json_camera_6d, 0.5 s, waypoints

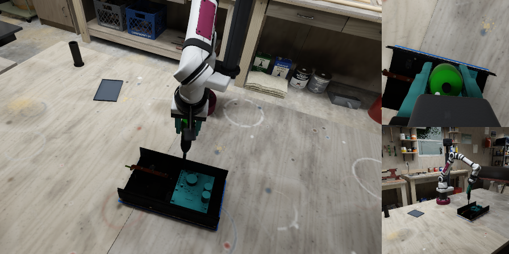R -9 10 646, -6 44 90, 99 12 0, 37. Camera 1432, 8 -69 -72
{"arm": {"position": [-0.009, 0.010, 0.646], "rotation": [0.109, -0.889, 0.444, 0.992, 0.123, 0.001], "gripper": 0.037}}

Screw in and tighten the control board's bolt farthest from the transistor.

{"arm": {"position": [-0.009, 0.009, 0.645], "rotation": [0.108, -0.888, 0.447, 0.993, 0.120, -0.001], "gripper": 0.020}}
